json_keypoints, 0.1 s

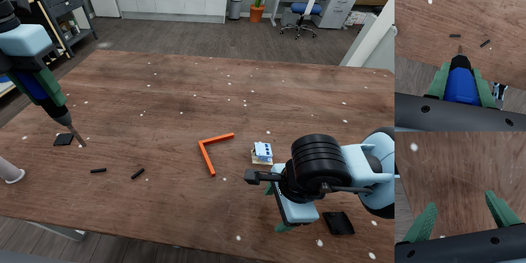R 383 -156 807, 0 0 -100, 99 16 0, 76. L 441 330 1046, 0 0 -100, 7 -100 0, 33. Base. Head 8 48. Camera 210 11 1255, 66 9 -74, 14 -99 0
{"right": {"points": [382.5, -155.5, 927.1, 335.2, -163.4, 807.0, 429.9, -147.9, 807.1]}, "left": {"points": [441.0, 330.2, 1165.6, 443.0, 304.2, 1045.6, 439.4, 356.6, 1045.7]}, "base": [0.0, 0.0, 0.000], "head": [0.138, 0.839]}

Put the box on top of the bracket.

{"right": {"points": [382.4, -155.6, 927.1, 335.1, -163.4, 807.1, 429.8, -148.0, 807.1]}, "left": {"points": [440.8, 330.1, 1166.9, 441.7, 320.3, 1046.9, 440.3, 340.3, 1046.9]}, "base": [0.6, -32.2, 0.000]}
